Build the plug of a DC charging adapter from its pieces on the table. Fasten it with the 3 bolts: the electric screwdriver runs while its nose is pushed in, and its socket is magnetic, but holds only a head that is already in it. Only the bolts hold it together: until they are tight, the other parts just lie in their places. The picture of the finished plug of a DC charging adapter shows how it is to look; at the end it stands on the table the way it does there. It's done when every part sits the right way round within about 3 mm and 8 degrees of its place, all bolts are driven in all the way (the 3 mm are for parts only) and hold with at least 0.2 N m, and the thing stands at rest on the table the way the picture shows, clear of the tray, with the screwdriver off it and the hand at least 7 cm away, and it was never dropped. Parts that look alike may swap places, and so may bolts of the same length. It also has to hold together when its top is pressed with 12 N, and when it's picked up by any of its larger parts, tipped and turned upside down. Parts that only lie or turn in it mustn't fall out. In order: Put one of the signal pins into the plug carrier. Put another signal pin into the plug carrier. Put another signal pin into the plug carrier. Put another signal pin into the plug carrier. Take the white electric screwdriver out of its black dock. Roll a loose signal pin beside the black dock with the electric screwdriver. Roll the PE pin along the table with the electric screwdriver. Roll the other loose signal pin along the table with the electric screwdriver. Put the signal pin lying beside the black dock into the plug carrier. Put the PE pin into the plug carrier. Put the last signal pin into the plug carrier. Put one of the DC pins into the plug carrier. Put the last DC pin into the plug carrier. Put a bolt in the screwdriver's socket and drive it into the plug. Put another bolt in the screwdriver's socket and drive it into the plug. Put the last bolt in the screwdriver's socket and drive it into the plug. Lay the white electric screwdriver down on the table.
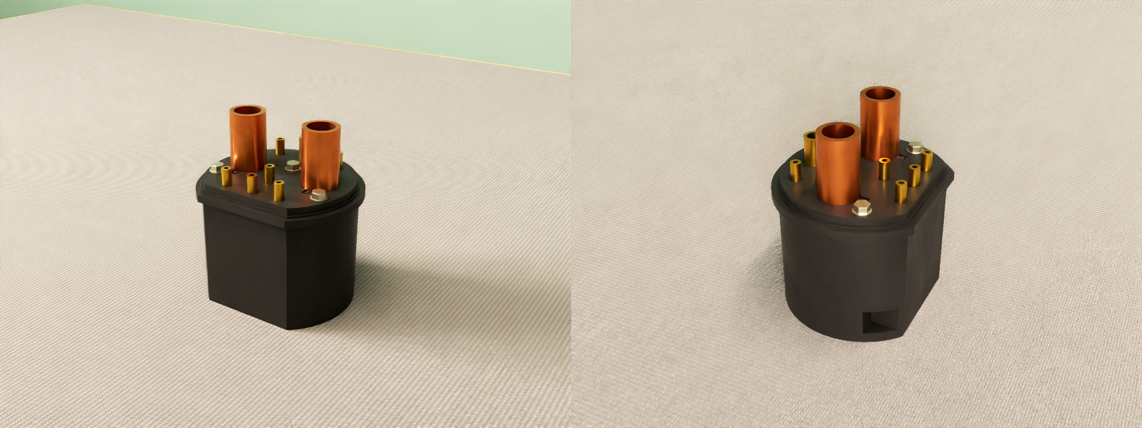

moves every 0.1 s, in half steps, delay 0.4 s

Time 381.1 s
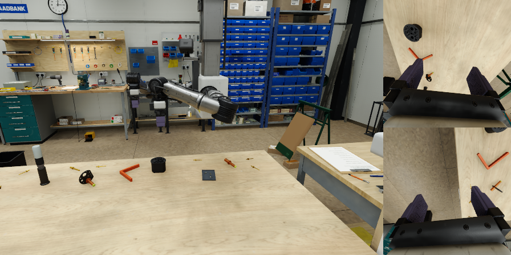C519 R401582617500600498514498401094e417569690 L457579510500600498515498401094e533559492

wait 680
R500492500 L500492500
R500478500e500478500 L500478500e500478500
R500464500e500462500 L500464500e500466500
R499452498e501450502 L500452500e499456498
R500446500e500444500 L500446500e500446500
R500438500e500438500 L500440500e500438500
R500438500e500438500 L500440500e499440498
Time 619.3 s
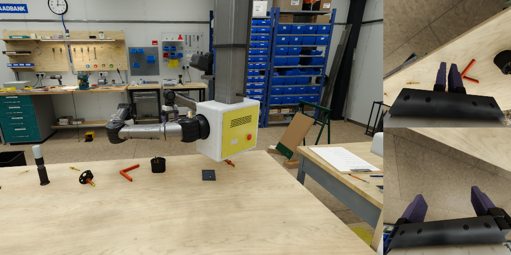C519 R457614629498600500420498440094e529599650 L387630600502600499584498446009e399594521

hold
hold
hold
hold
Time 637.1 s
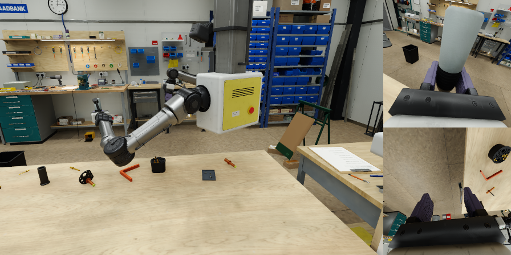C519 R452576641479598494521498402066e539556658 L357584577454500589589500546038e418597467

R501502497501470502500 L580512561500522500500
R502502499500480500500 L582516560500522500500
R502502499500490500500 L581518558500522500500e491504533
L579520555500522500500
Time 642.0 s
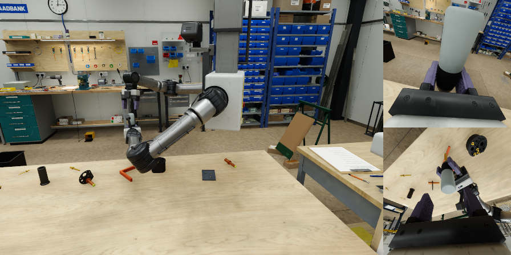C519 R403577570497597477598499479066e459557641 L402608573471500596596499529038e445599457

B502483587
B501483587
B500483586
B499483585
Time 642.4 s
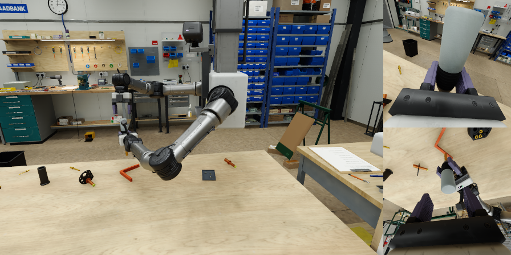C519 R401577541502597477600499505066e437557625 L399607544448500585585499552038e470600443

B498483584
B496484583
B495485581
B496486579
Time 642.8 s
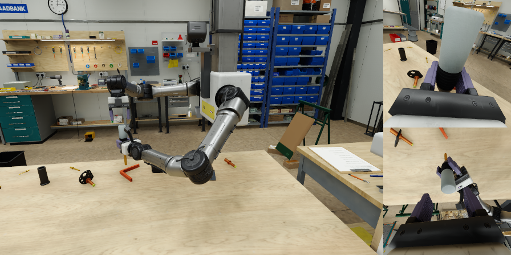C519 R408577513508597479595499530066e421557603 L406607515428500569569499572038e500600436

B495487576
R497498499 B494489573
B494490571
B494491568
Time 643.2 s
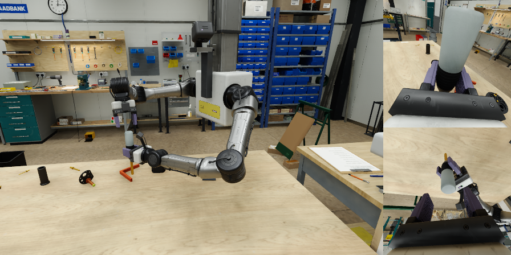C519 R424577489514597481585498553066e414557579 L421608491413500549549499587038e532599437

B494491564
B495492560
B495494556
B495496551
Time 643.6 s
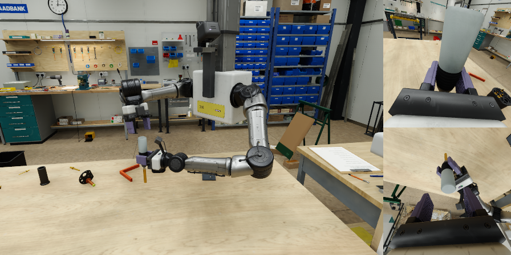C519 R443577471517597485571498570066e414557556 L440608472404500529529499596038e561600444

B495496547
B496496542
B496497537
B497498532
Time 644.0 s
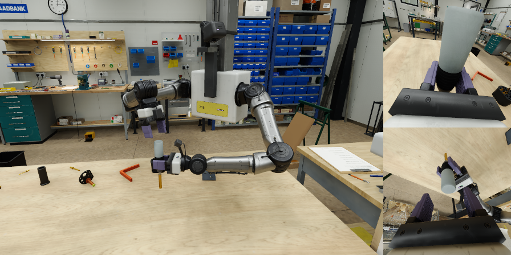C519 R462577459520597488558499582066e418557538 L459608461401500511511499599038e584600455

B498498528
B498498522
B498499516
B499500511
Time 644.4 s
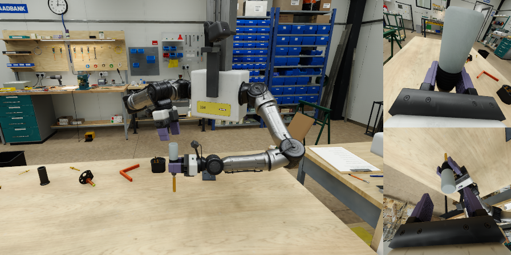C519 R477577454521597490547499588066e424557525 L474608454400500499499499600038e599600464

B500500506
hold
hold
hold
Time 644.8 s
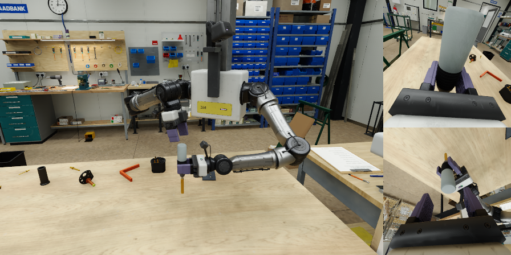C519 R485577451521597492542499591066e428557519 L481608452400500493493499600038e607600470

hold
hold
hold
hold
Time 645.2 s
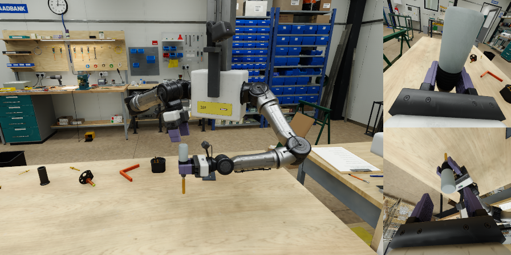C519 R486577451522597492541499591066e429557517 L482608451400500492492499600038e608600471

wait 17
R500502500500500500486
R500508500
R501518502
R502532503
R502542503
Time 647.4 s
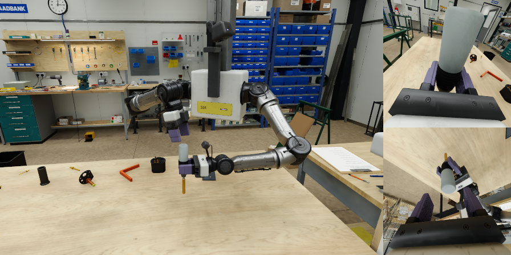C519 R486577451522597492541499591066e429557518 L482608451400500492492499600038e608600471

R504546503
R503542501
R500534500
R500522500
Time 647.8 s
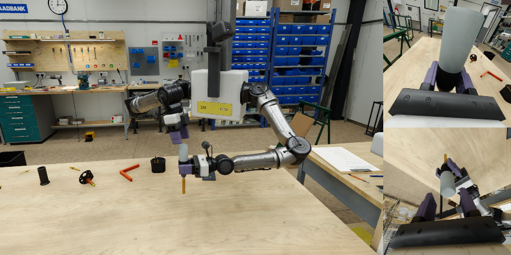C519 R486581451522597492541499591052e428560518 L482608451400500492492499600038e608600471

R502510499
hold
hold
R500500500500500500460
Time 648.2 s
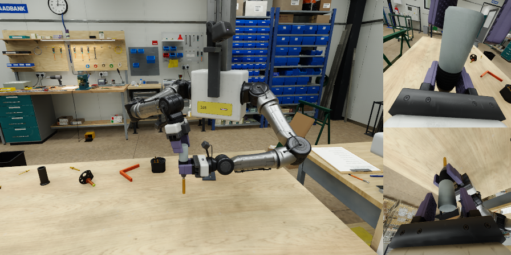C519 R487590451522597492541499591052e428565519 L482608451400500492492499600038e608600471

R498500501500500500460
R500500500500500500460
R499498498500500500460
R500498500500500500460
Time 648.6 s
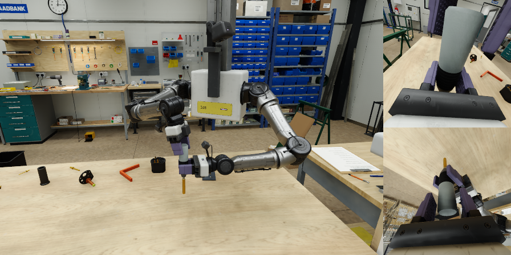C519 R487592451522597492541499591052e428566519 L482608451400500492492499600038e608600471

hold
R500500500 L499500498
hold
hold
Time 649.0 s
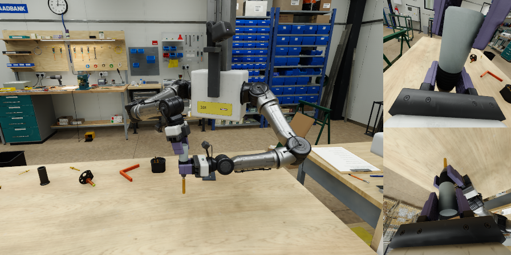C519 R487592451522597492541499591037e428566519 L482608451400499492492499600038e608600471

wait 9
L499500498500500500518
hold
hold
hold
hold
hold
hold
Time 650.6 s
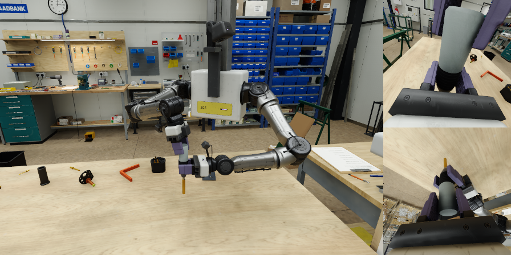C519 R487592451521597491541499591037e428566519 L482608451400499492492500600039e608600471

hold
hold
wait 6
L510500501
L524500502
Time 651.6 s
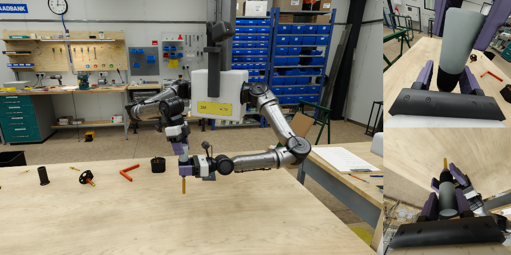C519 R487592451521597492541499591037e428566519 L482608451400499492492499600056e608600471

L549498505
L570498507
R491498500501498502500 L583500509
R475498500503494505500 L586500507
R448496501505488513500 L566500504
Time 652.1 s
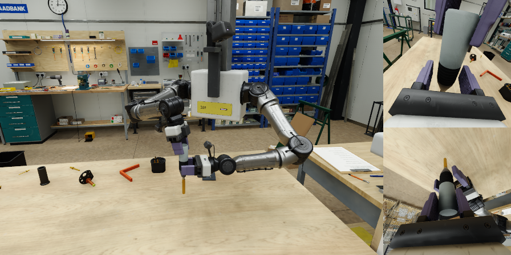C519 R487592451521597492541499591037e428566519 L486608451400499492492499600056e610599471

R426494503507482521500 L542500502
R408492503507478526500 L519500501
R401492503508476527500 L505500502
R401492503507476528500
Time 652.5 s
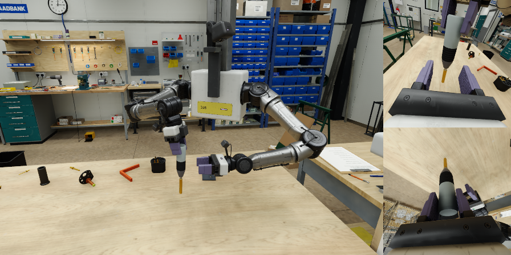C519 R483592452519598494538498592037e427565520 L504607453400500492492500600056e626593474

R401494503505476529500e473466517
R401492503502476529500
R400492501502476529500
R400494501502476529500
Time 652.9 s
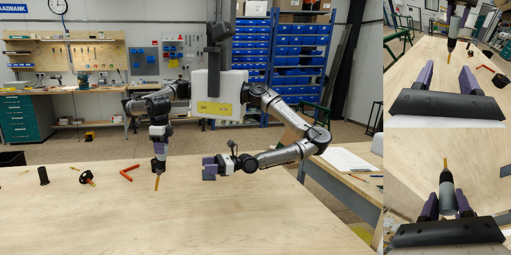C519 R463591453500600502522498597037e423560522 L507608453400499492492499600056e631590475

R399494499500476530500
R399492499499476531500
R403492499497476531500
R407488497496476530500e471480530
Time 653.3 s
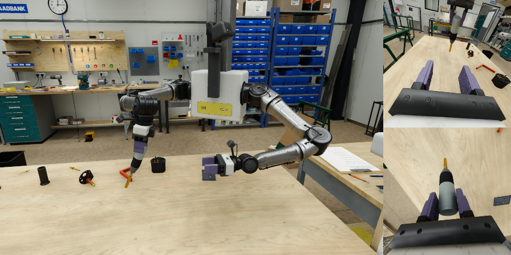C519 R442591454478598502505499600037e417554526 L507608453400499492492499600056e631590475

R408486494493476529500 Le499500503
R409482493492476530500
R413480496493476529500
R417472491491476528500e474480535
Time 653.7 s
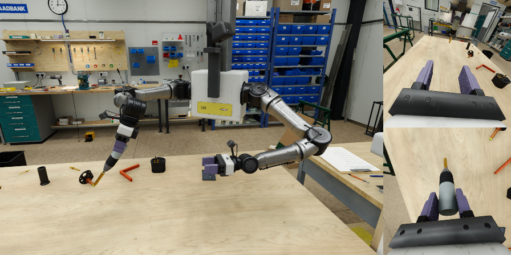C519 R420590454457590495487499599037e411551532 L507608453400499492492499600056e631590475

R421472487488476527500
R424470487488476527500
R428468490485476527500
R428468490484474525500
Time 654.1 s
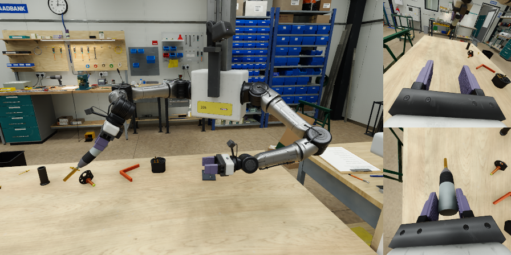C519 R400586453441579482469499595037e405549540 L507608453400499492492499600056e631590476

R430468489484474525500
R431466488482476526500
R434466489480476525500
R434466489480474522500
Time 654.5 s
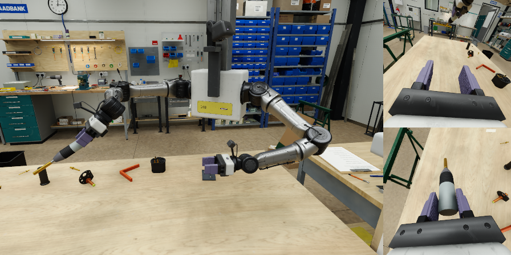C519 R384580451432564464452500588037e399546548 L507608453400499492492500600056e631590476

R435466490479476521500
R448470493482480517500
R467480493486486512500
R484488495
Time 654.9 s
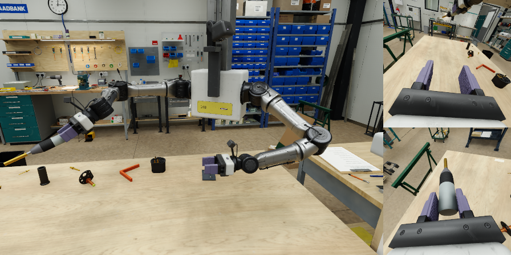C519 R369574449431546444437499577037e395547556 L508608453400499492492500600056e631590476

R495494496497498502500
hold
hold
R500496500497500502500
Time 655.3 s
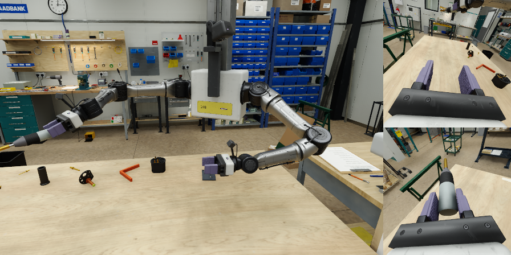C519 R359569448435532431427499569037e392548562 L507608453400499492492499600056e631590476

hold
hold
hold
hold
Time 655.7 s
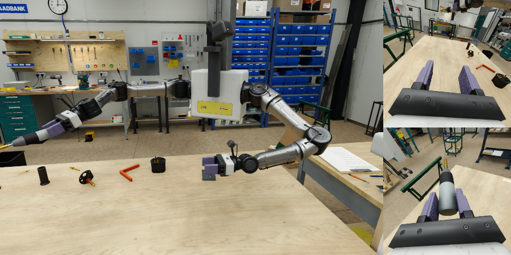C519 R359569447435532431427500568037e392548562 L507608453400499492492499600056e631590476

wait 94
Le502506499
hold
Le503512498
hold
Le503514498
L499496498e503514496
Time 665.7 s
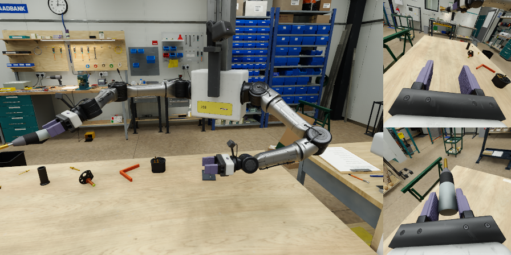C519 R359569447435532431427500568037e392549562 L507608453400499492492499600056e631590476

Le504518495
Le503518496
R499494498 Le503520498
Le503520496
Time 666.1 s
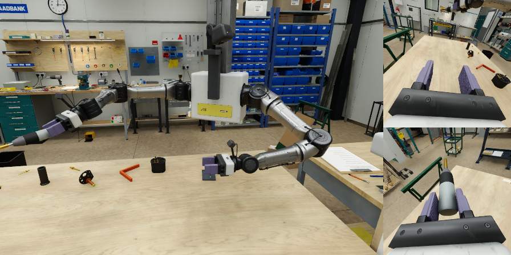C519 R359569447435532431427500568037e392551562 L508608453400499492492500600056e631593475

Le504522495
Le504524495
Le504524495
Le503524494
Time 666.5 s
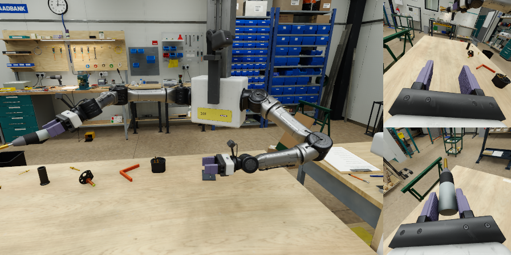C519 R359569447435532431427500568037e392554562 L507607453400499492492500600056e632597474

Le502524495
Le502524495
Le501524493
Le502524492
